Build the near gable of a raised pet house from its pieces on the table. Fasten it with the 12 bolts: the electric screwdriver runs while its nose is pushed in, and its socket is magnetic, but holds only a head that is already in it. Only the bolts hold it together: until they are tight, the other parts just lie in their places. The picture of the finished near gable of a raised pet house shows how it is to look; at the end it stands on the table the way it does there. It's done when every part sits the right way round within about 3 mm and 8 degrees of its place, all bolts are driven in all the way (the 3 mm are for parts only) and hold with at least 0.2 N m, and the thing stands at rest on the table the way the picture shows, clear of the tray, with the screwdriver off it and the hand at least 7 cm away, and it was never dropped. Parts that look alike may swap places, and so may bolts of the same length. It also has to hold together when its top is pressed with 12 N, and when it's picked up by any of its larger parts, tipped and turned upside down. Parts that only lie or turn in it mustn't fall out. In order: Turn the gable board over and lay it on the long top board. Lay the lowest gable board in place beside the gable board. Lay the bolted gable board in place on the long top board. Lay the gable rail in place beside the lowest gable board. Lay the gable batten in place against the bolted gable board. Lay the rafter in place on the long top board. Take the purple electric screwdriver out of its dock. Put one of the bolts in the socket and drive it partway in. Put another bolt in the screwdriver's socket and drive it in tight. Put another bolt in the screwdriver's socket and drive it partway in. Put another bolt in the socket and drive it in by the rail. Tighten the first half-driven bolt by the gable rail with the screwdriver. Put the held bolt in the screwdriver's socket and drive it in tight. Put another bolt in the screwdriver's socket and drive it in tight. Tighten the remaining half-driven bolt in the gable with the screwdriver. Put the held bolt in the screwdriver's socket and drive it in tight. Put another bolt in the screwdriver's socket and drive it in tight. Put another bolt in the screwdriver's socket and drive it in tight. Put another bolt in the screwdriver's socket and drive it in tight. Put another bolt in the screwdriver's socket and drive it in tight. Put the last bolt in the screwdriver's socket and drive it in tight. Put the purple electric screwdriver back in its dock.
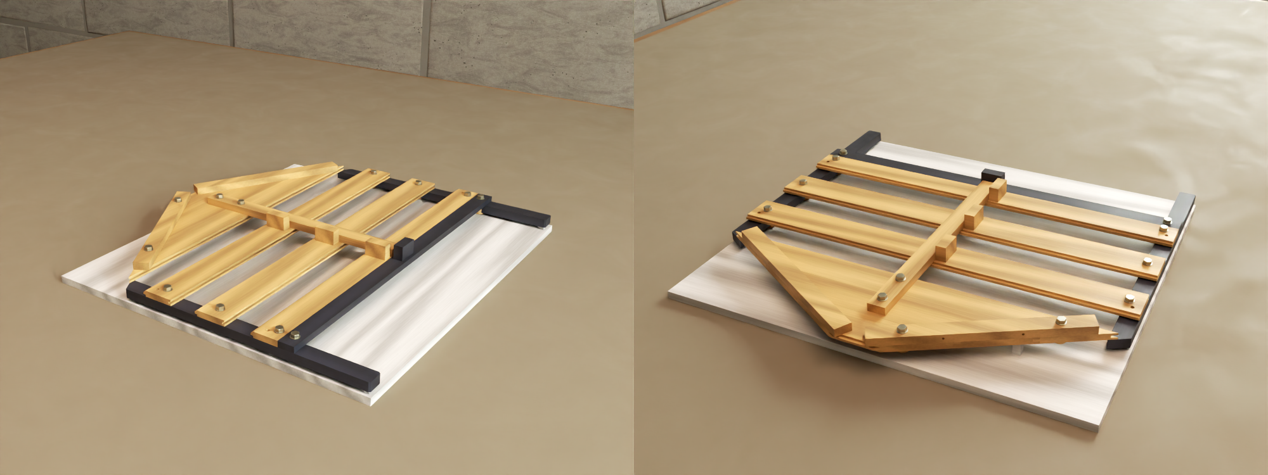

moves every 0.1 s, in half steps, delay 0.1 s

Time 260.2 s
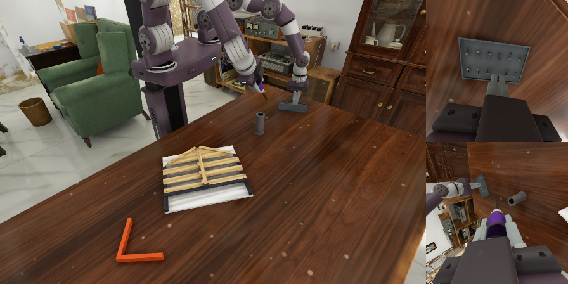C539 R539595455541575552464565433035e479499452 L599651515502600493591495460002e559537534

L433452415461504505500
L426458413459506509500
L423460415457508513500
L420460418456512515500
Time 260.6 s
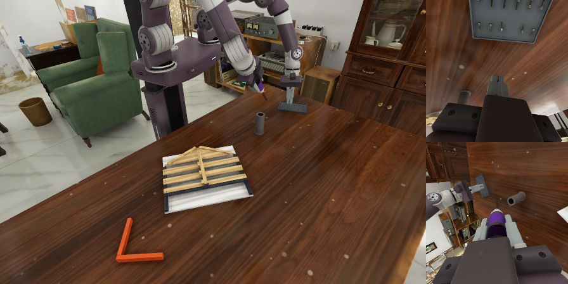C539 R539596455541575552464565433035e479500452 L584642497497594466590488459002e552529533

L416460423458514517500
L411456429461514522500
L409454436462516526500
L424462452469516521500
